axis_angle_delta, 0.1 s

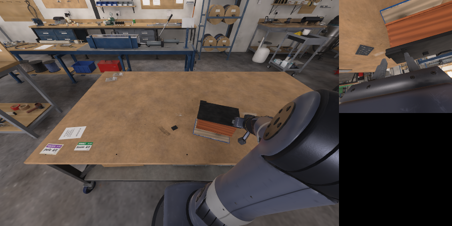R 423 -239 210, 67 -21 -71, 30 95 0, 50. Base. Head 0 45. Camera 21 153 698, 70 0 -71, 0 -100 0

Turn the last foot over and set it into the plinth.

position: 0.3 -0.1 2.2; rotation: -0.58 -0.73 0.36 1.4
base: 0.0 0.0 0.0
